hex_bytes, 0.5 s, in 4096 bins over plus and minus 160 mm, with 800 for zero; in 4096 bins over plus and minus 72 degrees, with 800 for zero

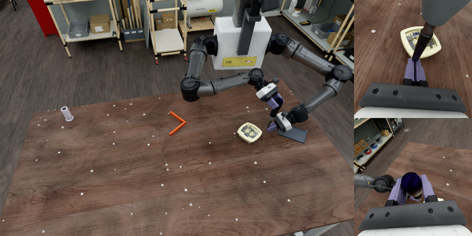R 477 804 791, 59 43 -69, -76 -1 -65, 37. L 494 1005 792, -86 47 -20, -23 0 97, 2. Base. Camera 1824, -2 75 66, 100 2 0

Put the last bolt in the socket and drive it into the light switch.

800800800800800800B5C8048007F37A1807831FFF800800800
